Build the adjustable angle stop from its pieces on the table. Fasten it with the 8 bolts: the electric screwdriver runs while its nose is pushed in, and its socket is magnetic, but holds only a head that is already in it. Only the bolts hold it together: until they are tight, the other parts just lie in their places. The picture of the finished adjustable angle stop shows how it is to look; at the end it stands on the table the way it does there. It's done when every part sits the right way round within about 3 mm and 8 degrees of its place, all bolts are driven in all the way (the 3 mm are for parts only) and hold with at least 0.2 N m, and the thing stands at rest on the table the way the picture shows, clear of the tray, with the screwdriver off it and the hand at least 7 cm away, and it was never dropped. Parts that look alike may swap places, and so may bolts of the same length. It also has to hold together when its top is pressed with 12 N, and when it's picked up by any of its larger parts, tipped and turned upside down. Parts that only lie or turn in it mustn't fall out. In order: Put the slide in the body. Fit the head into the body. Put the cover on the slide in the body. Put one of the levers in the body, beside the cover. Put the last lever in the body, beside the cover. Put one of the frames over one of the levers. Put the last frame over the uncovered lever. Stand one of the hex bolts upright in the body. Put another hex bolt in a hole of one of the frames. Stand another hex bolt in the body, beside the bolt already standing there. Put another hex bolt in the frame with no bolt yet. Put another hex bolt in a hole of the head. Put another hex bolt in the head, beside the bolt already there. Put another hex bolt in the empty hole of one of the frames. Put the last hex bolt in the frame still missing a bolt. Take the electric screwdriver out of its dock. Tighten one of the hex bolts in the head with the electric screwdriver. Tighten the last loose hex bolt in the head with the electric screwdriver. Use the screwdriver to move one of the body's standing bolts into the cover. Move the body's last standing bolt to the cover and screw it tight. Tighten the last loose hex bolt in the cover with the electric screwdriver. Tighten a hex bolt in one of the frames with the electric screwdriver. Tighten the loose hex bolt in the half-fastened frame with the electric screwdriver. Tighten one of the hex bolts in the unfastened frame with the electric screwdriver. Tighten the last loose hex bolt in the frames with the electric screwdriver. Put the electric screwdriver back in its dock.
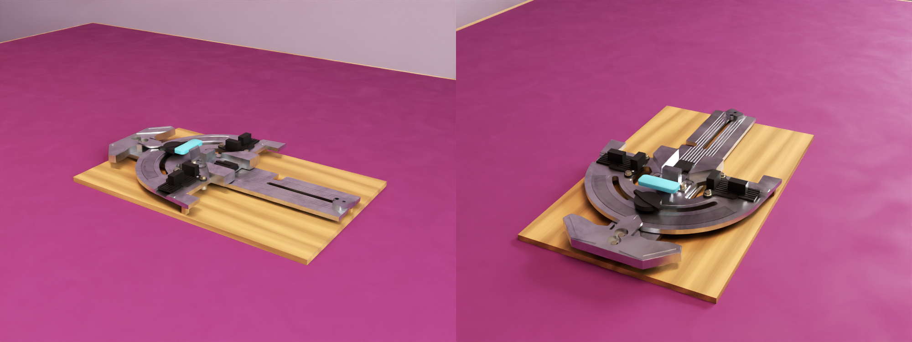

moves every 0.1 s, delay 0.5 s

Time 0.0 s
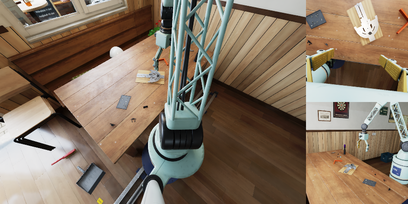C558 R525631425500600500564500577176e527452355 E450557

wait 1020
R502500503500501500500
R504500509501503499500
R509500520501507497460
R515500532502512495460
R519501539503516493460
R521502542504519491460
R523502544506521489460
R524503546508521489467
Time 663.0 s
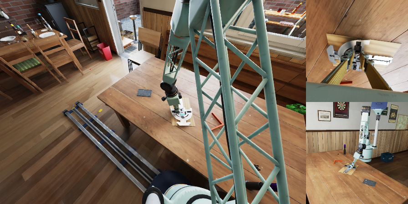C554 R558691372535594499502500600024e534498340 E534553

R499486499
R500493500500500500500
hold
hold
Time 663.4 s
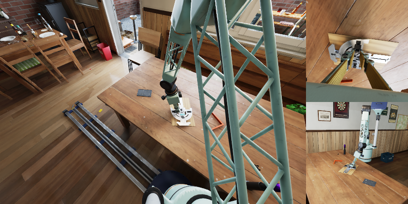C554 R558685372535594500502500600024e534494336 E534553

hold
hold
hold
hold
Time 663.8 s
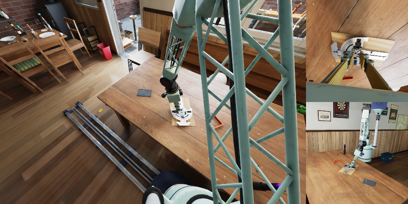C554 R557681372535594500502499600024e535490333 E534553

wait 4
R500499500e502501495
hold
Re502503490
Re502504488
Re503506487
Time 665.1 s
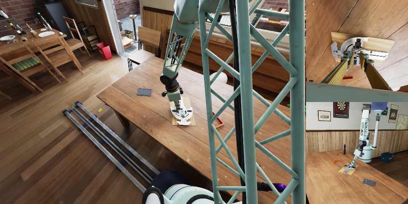C554 R557675371535594500502499600024e535486329 E534553

Re503508486
Re503508485
Re503509485
Re503509486
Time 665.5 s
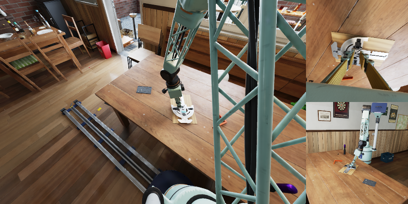C554 R557667372535594500502499600024e536480323 E534553

Re502509487
Re502508489
Re502508490
Re502507491
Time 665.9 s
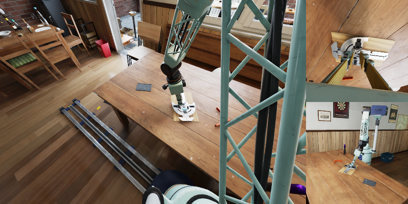C554 R557657372534594500502499600024e538474317 E534553

R500501500e502507493
hold
Re501504497
hold
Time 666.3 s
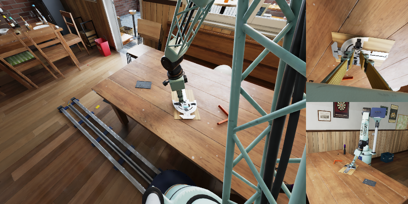C554 R557649371535594500502499600024e538469311 E534553

R500501500
hold
hold
hold
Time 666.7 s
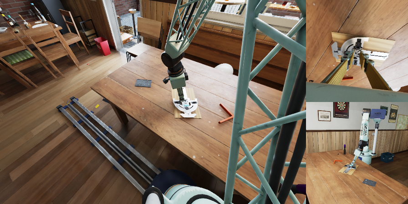C554 R557646371535594500502499600024e539467308 E534553

hold
hold
hold
hold
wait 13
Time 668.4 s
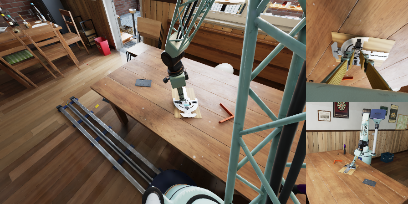C554 R557645371535594500502500600024e539467308 E534553

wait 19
E496499
E477498
E447496
E413495
E384493
E365492
E360491
E368491
E389493
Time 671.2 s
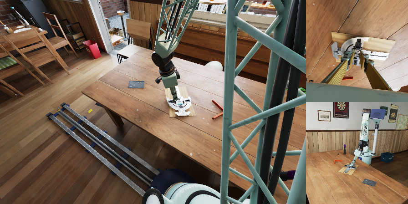C553 R531646378534594506484500599024e524467313 E524552

E421495
hold
hold
hold
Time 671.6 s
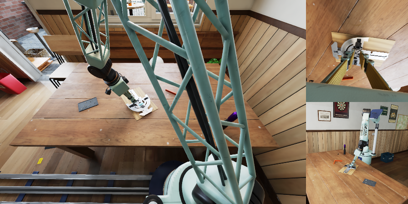C550 R437646364524594525428500569024e471468308 E487550

hold
hold
hold
hold
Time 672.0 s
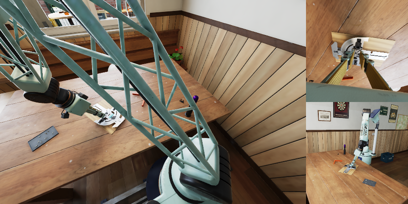C550 R411647347518594530415500553024e456468299 E475549

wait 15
R501498501
R505494502500502500500
R512487503500505501500
R521479507501509501500
R529474510501514501540
R535472512501518500540
R539473514501521498540
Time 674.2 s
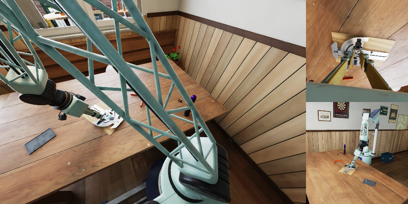C550 R411646347518594530415500553024e457468299 E475549

R540477516500523497535
R541481517499524497500
R544483516499525496500
R547485516499526495500
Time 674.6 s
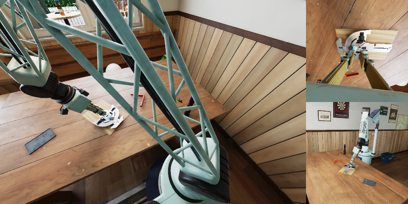C550 R421636350520594528425497566026e469460300 E475549

R548488518499526494500
R547491519498527494500
R547493518497528493500
R548494518497528493500
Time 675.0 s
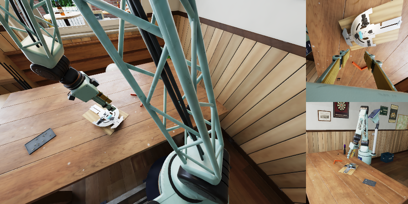C550 R441626358530594517456498590068e480456305 E475549

R548495516496528493500
R549496515495529493500
R547498516495528492500
R545499515495527492500
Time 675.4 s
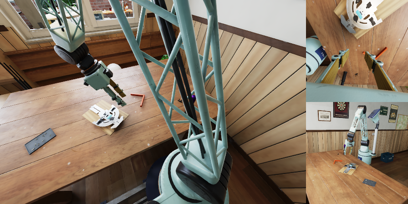C550 R461621366539592499495503600068e489456315 E475549

R543501515494526493500
R543503515493526493500
R542505515493526494500
R541507514493525494500
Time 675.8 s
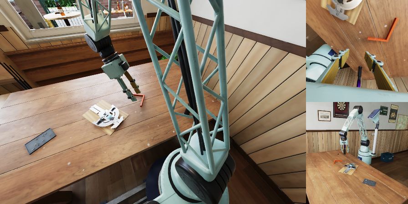C550 R480619372540589478533509594068e497458330 E475549

R540507514492524494500
R539506514491524495500
R540506514491524495500
R542508514490524496500
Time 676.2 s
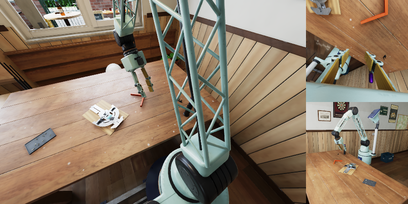C550 R498619378533583454568512572068e508464347 E475549

R542512514489524496500
R542516515489524497500
R542520516488523497500
R542522516487523498500
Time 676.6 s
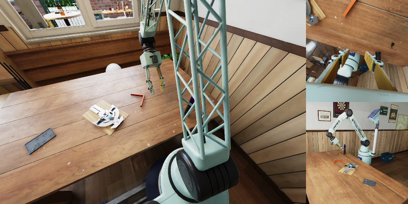C550 R517622386514573433593514535068e524473365 E475549

R541524516487523499500
R541526514487521500500
R540529513487520500500
R536532512487518501500
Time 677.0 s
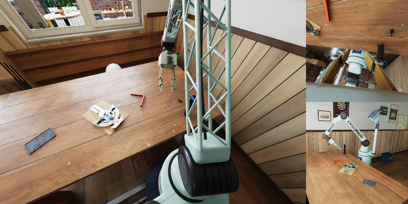C550 R534627392492562422599513501068e546487383 E475549

R533534511488516502500
R526533509490512502500
R520529506492509502500
R513523505495507501500
